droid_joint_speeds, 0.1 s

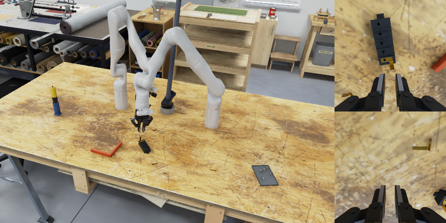R joints 35 20 -32 127 30 40 59, 244 -92 124, 12 -8 -99, 53 85 0, 13. L joints 68 40 40 94 -33 56 -52, 418 -25 121, 0 -5 -100, 60 -80 4, 15. Camera 1671 512 1078, -81 -25 -53, -31 95 3

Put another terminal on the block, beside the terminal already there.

[0.40, 0.41, 0.19, -0.25, 0.26, -0.06, -0.40, 0.85, -0.73, -0.44, -0.84, 0.31, 0.32, -0.39, 0.98, 0.83]
